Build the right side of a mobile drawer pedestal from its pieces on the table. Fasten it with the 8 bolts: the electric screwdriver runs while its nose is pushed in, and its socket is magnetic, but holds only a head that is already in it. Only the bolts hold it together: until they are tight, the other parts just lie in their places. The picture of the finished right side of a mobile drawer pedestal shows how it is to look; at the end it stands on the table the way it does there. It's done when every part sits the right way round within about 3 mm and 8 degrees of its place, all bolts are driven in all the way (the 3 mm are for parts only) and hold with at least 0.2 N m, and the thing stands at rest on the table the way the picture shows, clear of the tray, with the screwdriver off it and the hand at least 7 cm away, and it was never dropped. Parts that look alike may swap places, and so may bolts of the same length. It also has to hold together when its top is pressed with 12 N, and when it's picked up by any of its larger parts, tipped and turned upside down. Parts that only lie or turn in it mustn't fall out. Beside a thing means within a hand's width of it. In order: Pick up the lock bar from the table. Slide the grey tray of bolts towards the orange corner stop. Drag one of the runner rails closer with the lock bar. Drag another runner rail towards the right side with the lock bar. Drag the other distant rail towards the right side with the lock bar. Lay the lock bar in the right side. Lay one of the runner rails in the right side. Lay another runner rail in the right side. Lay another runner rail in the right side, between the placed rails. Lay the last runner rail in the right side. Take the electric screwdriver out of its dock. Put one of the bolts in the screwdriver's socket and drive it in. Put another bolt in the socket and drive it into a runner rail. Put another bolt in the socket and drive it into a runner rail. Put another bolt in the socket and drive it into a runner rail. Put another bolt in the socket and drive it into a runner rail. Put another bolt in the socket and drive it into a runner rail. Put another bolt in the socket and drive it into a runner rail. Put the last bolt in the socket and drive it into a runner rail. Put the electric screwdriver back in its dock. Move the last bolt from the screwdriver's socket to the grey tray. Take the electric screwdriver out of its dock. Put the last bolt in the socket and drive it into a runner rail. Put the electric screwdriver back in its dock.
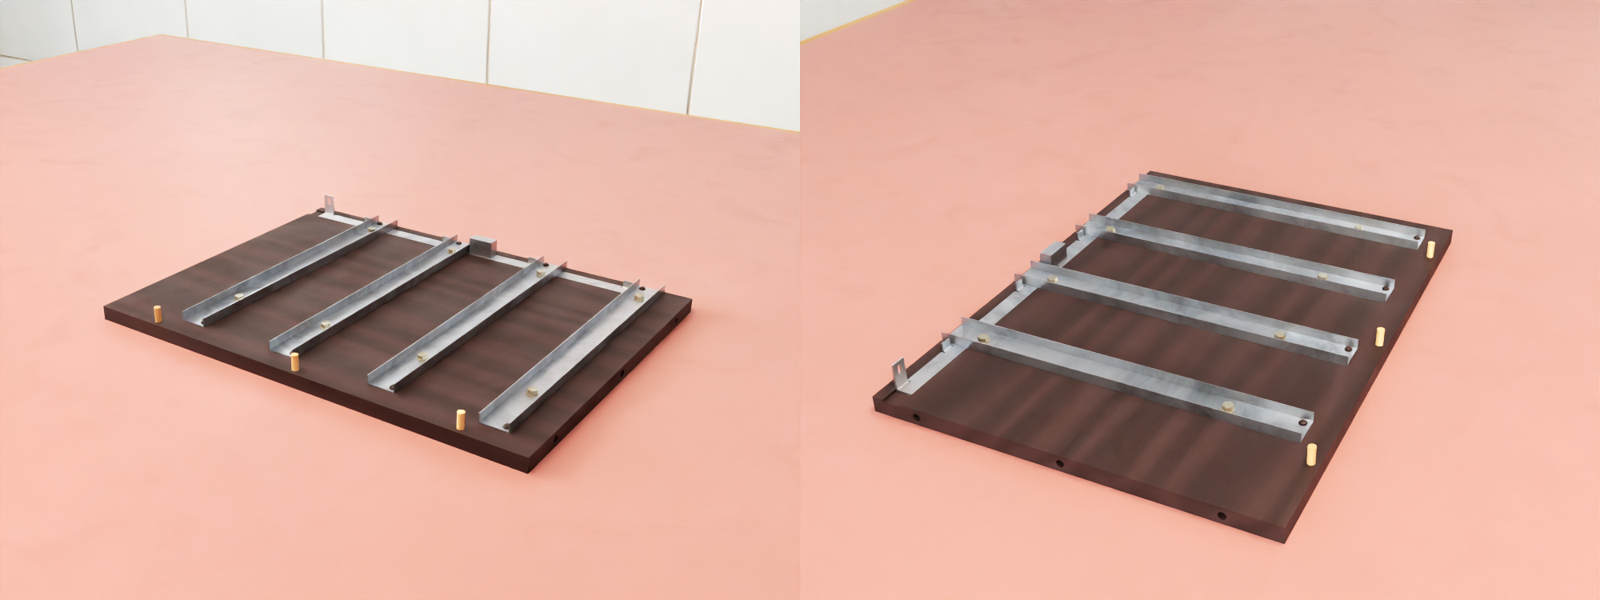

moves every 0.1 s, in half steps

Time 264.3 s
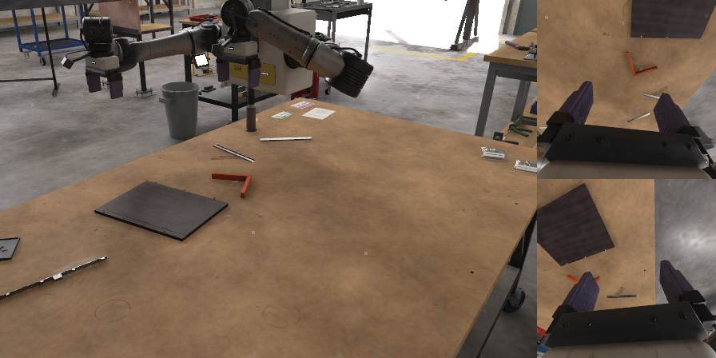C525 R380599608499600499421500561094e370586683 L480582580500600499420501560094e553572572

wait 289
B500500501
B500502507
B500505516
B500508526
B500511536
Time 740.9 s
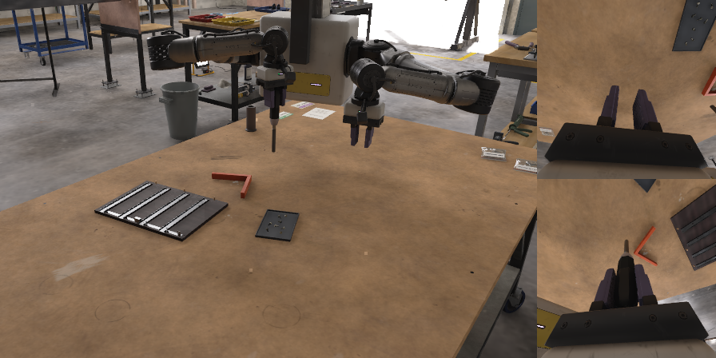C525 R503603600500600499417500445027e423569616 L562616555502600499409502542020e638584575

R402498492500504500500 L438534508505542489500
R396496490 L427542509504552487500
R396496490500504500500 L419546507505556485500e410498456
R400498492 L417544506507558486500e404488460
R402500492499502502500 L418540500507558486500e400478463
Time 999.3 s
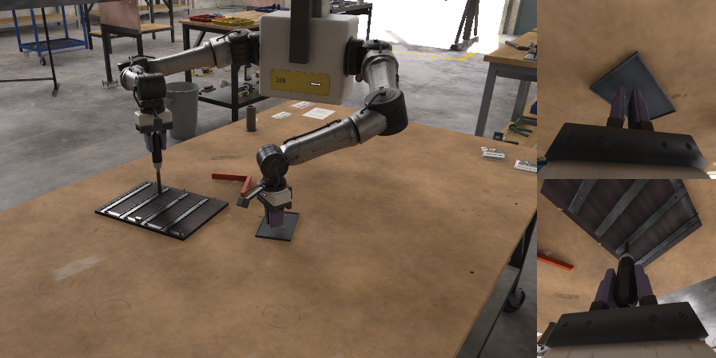C525 R419634587502600495413499451027e389597665 L506667538504600501451501587010e577593560

R497496507495500497500 L504512500486502524500
R493496514488500492500 L504512500487502527500
R486496524481500489500 L502510501489502523500
R481498531476500486500 L502508501492500516500
R477500533472500484500 L500508500496500509500
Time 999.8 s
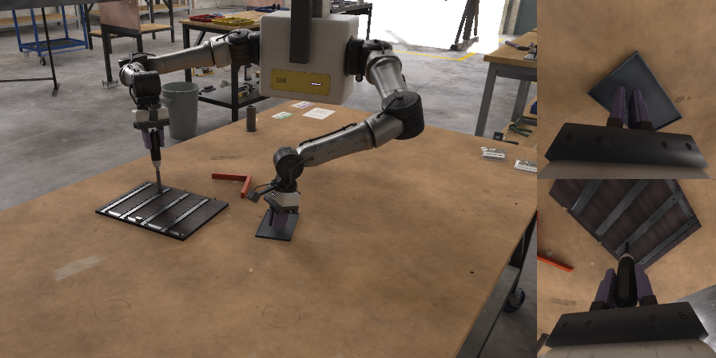C525 R416634592511597480413499451027e385596676 L507669538485598491452500587010e588596560

R476504535472500484500 L500512500
R476506535470500483500 L500514500
R478506536470500483500 L502512501
R482488533476500486500
R485468526481500489500
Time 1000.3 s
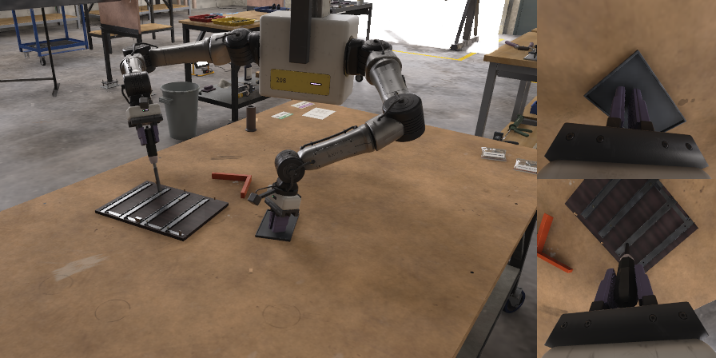C525 R412635600523588458413499451027e383592700 L507672538484598491452500588010e589597560

R491458518487500494500
R495462511493500497500
R498474504496500498500
hold
hold
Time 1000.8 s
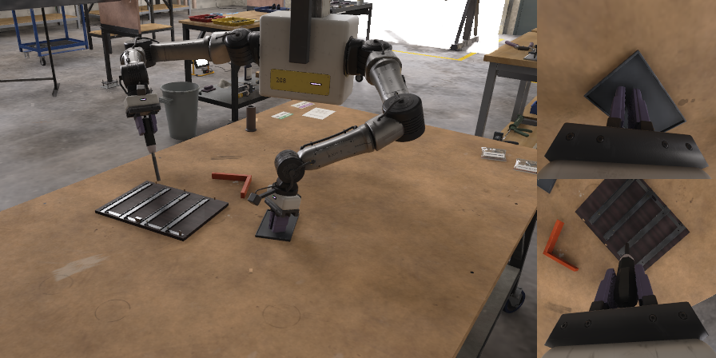C525 R410627603526584453413499451027e383588705 L507672538484598491452500588009e589597560

hold
hold
L500502500498500499491
hold
hold
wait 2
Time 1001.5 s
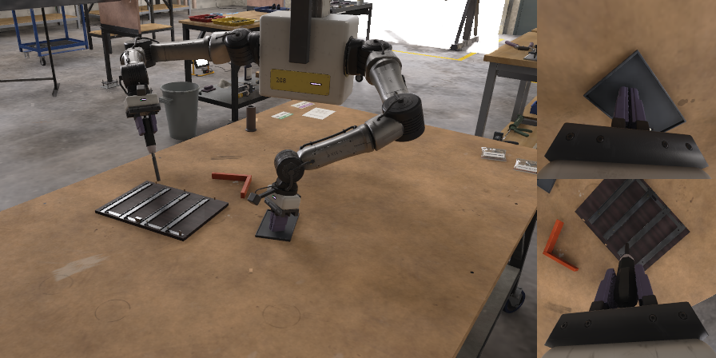C525 R410627603526584453413499451027e383588705 L507672538484598491452501588002e589597560

R500498500
hold
hold
hold
hold
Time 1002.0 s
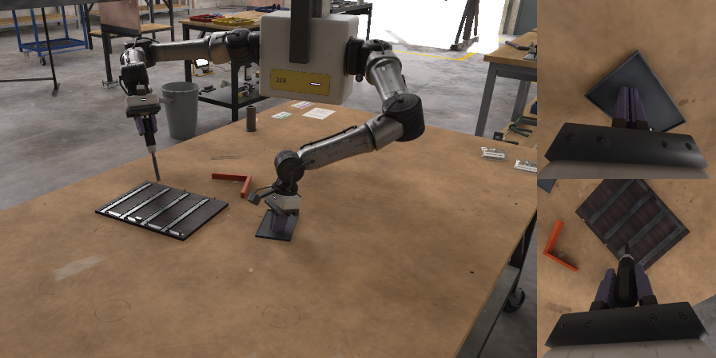C525 R410627603526584453413499451027e383588705 L507672538485598491452501588001e589597560

hold
hold
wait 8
R505498498 L500496500
R520496492 L500480500
R540492482498500499500 L500466500502496501500e504476495
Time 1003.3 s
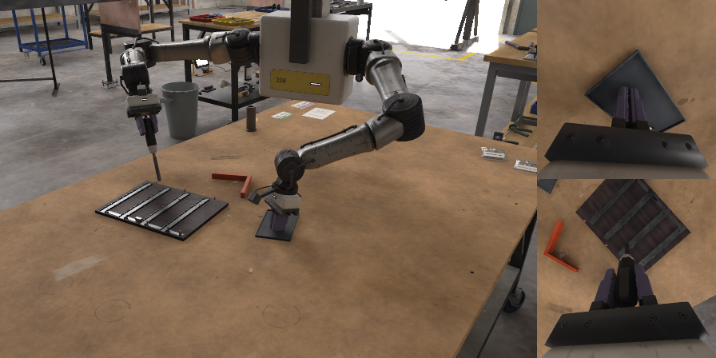C525 R412627602526584453413499451027e383589704 L508670538485598491452501588002e590596560

R560486471496500498500 L502456501509490500500
R577484464 L506460505518480495500
R585482461497500496500e501522434 L508470511526468492500
R590482461497500496500 L509480513531458491500
R589482463496500498500 L507484517539450488500
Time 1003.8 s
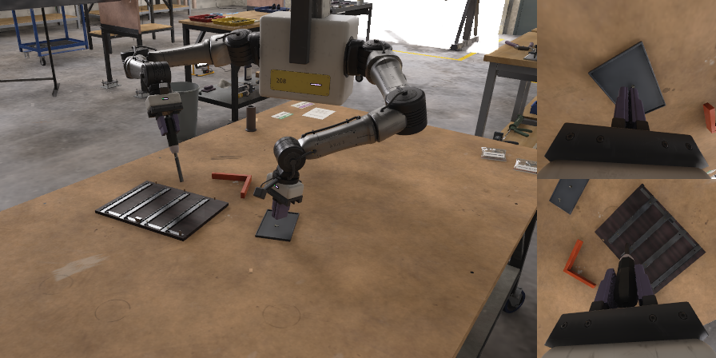C525 R431623594527583451413499451027e383594690 L510662540489599504433489574002e590593559

R591484464496500498500 L504484520544444488500
R590486461496500498500 L497488521546442487500e483510503
R589486459496500498500 L489490519546440487500
R587486458496498498500 L481492515546440487500
R587488458497498496500 L476496513546440487500
